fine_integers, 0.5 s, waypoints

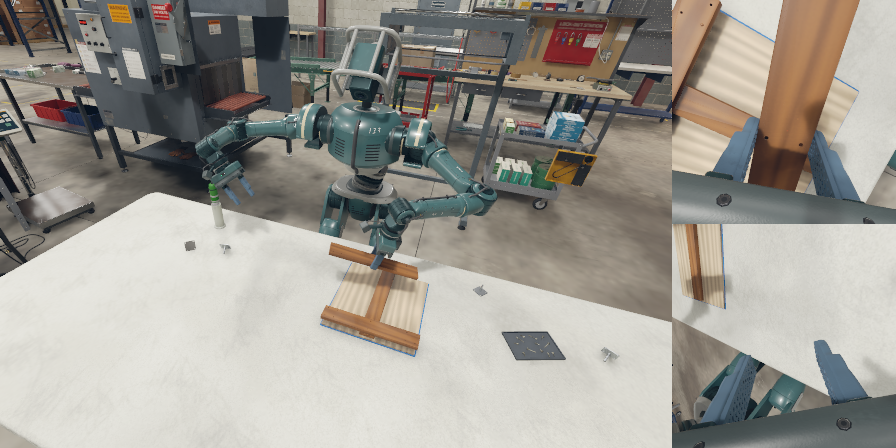R 399 -333 990, 0 60 -80, 31 -76 -57, 56. L 459 182 911, -1 -27 -96, -97 -25 8, 46. Base. Camera 1265 316 1595, -78 -26 -56, -34 94 4
39886,-33288,98991,-24764,-3909,-1287,5613,45872,18221,91103,23059,-17684,2312,4619,0,0,0

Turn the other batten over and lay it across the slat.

35307,-46866,100931,-28755,-6790,-620,5613,45636,22180,90521,22096,-22229,-43,3627,7,-2,0
